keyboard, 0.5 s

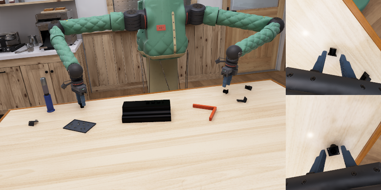R -428 604 1349, 0 100 0, -67 0 74, 42. L 481 573 1410, -11 99 11, 75 1 66, 37. Base. Camera 635, -3 39 92, 100 8 0

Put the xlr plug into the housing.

R> r1 x42
